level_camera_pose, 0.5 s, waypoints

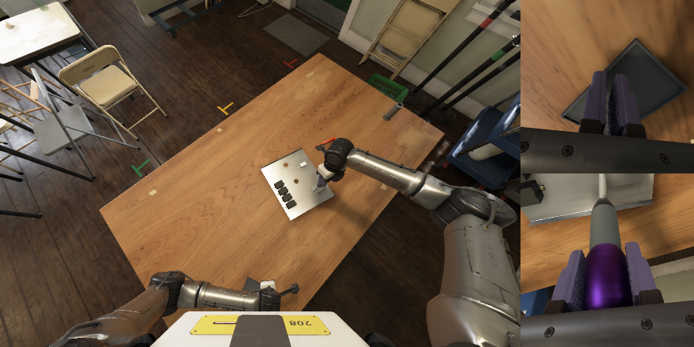R 277 679 238, 10 97 -20, 88 1 47, 36. L 36 834 -189, 5 100 1, 11 0 -99, 7. Base. Head 0 69. Camera 883, 0 93 36, 100 0 0
R569670309510597480588501547036 L509709203505600501511500401007 B500500500 E500500

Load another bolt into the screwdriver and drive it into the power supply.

R569670310510597480588500547000 L509709203505600501511500401009
